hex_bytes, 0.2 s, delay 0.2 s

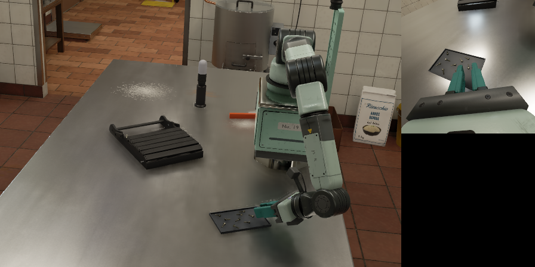R 219 835 1311, -65 51 56, 66 0 76, 20. Camera 874, 3 42 91, 100 -6 0

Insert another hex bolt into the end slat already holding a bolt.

8027FA81D800800800D81
